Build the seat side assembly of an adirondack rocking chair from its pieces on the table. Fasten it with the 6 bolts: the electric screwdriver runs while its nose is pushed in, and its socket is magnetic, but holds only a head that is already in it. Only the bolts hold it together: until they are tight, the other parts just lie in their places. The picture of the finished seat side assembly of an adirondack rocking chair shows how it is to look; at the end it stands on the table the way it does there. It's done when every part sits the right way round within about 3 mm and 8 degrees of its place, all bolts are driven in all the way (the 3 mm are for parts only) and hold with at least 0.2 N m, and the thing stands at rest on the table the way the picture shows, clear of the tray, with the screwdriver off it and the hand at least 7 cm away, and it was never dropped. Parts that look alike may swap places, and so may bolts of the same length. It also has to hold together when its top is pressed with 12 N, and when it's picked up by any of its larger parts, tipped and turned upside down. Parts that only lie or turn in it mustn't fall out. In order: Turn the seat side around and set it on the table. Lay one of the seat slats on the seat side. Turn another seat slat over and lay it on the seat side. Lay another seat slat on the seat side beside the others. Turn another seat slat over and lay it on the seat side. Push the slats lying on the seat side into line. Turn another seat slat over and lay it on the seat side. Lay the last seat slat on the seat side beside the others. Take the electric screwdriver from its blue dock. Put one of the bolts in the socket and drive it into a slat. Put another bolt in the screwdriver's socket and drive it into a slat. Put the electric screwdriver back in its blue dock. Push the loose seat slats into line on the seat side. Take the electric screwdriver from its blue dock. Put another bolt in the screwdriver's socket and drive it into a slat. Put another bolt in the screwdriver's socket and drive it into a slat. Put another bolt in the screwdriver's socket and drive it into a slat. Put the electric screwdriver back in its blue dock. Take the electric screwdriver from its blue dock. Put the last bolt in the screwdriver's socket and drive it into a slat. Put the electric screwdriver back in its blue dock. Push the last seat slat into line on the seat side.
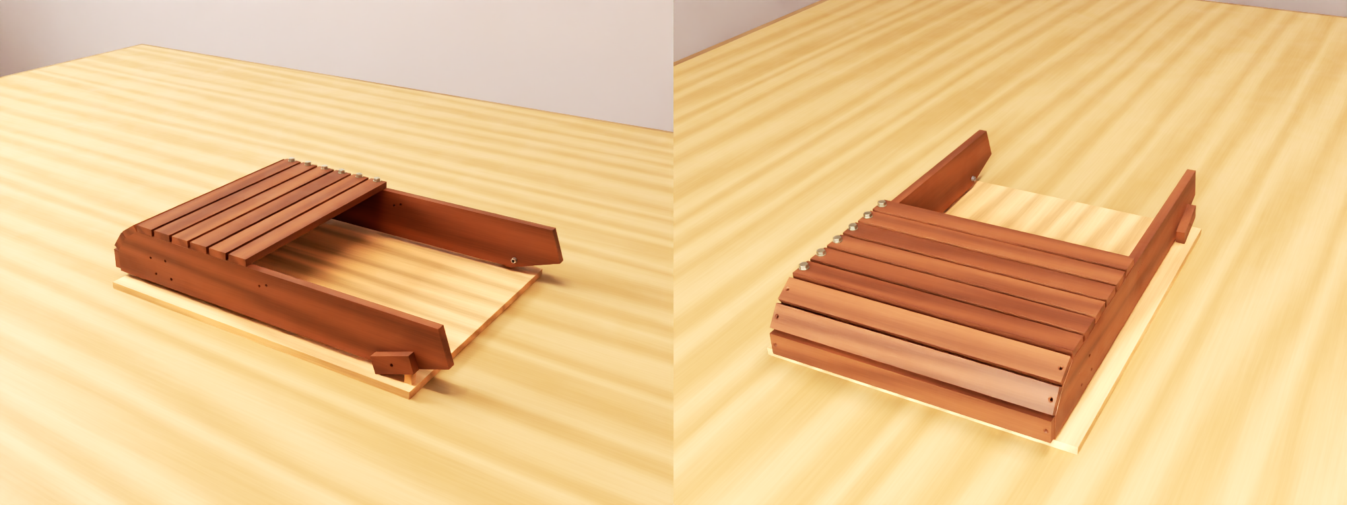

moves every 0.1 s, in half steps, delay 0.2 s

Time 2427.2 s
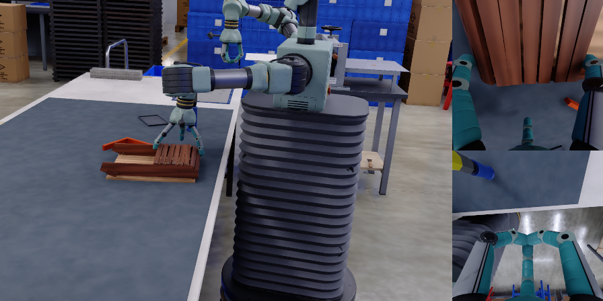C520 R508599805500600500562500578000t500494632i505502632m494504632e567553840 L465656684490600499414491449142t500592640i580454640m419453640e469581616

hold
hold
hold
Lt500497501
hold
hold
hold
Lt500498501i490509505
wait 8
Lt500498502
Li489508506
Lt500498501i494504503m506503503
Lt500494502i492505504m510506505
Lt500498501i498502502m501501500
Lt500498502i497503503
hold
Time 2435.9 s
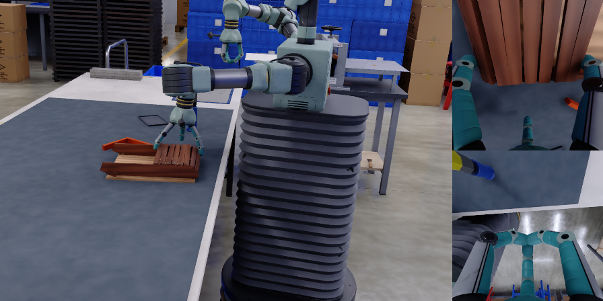C520 R508599805500600500562500578000t500494632i505502632m494504632e567553840 L465656684491600499414491449142t500592641i579454641m421454641e469581616

hold
hold
Lt500494502
hold
hold
hold
hold
hold
hold
hold
hold
Lt500494503
hold
hold
hold
hold
hold
hold
Li484515508
hold
hold
hold
hold
hold
hold
Li483515508
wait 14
Li483515509
hold
hold
hold
hold
Li483515508
hold
hold
hold
hold
Li483515507
hold
hold
hold
hold
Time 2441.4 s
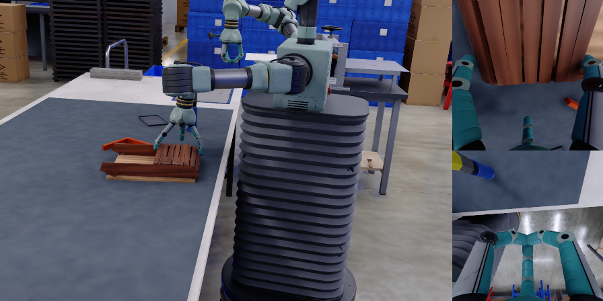C520 R508599805500600500562500578000t500494632i505502632m494504632e567553840 L465656684491600499414491449142t500591641i579454641m421454641e469581616

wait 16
Li483516508
hold
hold
Lt500495502i489510506m501501500
Li493505504m506503503
Lt500493503i492505504m508505504
Lt500494503
Lt500495502
Lt500500501i497503503m495497498
hold
Li496504503
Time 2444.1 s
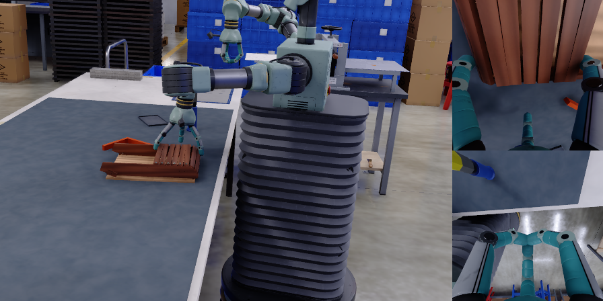C520 R507599805500600500562500578000t500494632i505502632m494504632e567553840 L464656684490600499414491449142t500590642i580453640m429459645e469581616

Li495505504
Lt500498501i494506504
Lt500497501i493506505
Li492507505
Lt500497501
Lt500497501i491508505
hold
Li490509506
Lt500496502i490509506
Li489510506
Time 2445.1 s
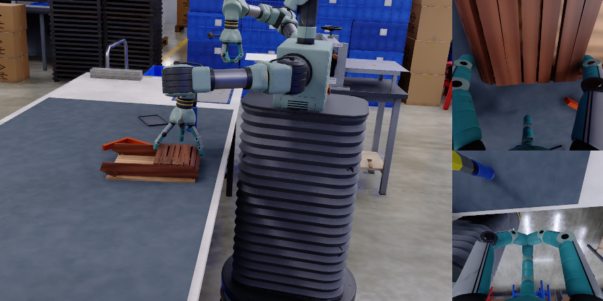C520 R508599805500600500562500578000t500494632i505502632m494504632e567553840 L465656684490600499414491449142t500591642i580453640m423455643e469581616

hold
Li488511506
Li488511507
Lt500495502
Li487512507
Lt500495503
Li486513508
Lt500495503
Lt500494503i485513508
Li485514508
L499502498i484514508
Lt500493503
Li484515509
Li483515509
Lt500493503i483516509
Li482516509
Li482517509
Lt500493503
Li481517508
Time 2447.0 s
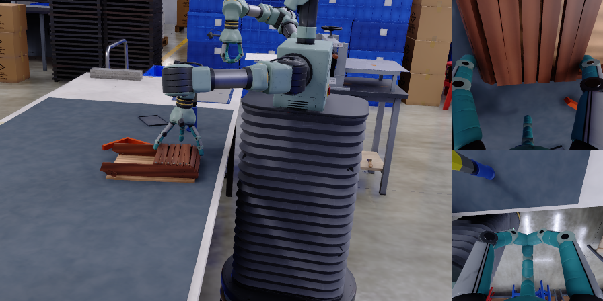C520 R508599805500600500562500578000t500494632i505502632m494504632e567553840 L465656684491600499414491449142t500590642i579454641m423455643e469581616

Lt500492503
Li481518508
Li481518508
hold
hold
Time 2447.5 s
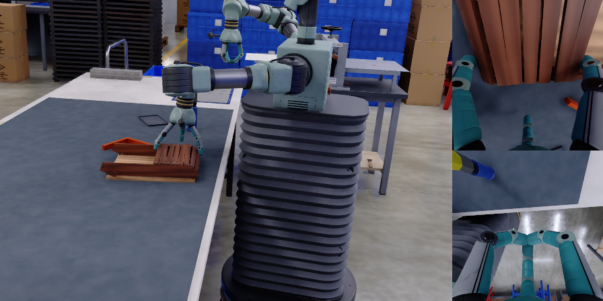C520 R508599805500600500562500578000t500494632i505502632m494504632e567553840 L465656684491600499414491449142t500590642i579454641m423455643e469581616

Lt500492504i480519509
hold
hold
Lt500491504
Li479519509
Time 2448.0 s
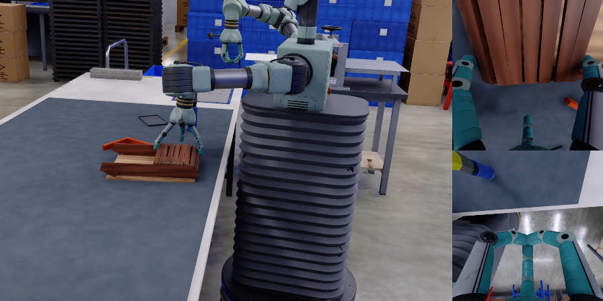C520 R508599805500600500562500578000t500494632i505502632m494504632e567553840 L465656684491600499414491449142t500590642i579454641m423455643e469581616

Rm512492490 Lt500491504i479520509
hold
Ri488494490
Lt500491504
Rt500511492i488494490m512492491 Li479520509
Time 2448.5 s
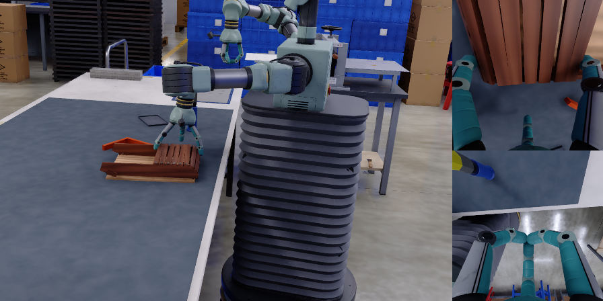C520 R508599805500600500562500578002t500490634i507503633m493505633e567553840 L465656684491600499414491449142t500588643i578455642m423455643e469581616

Ri489494492
Lt500494503
Lt500495502i480519508
hold
Lt500496502
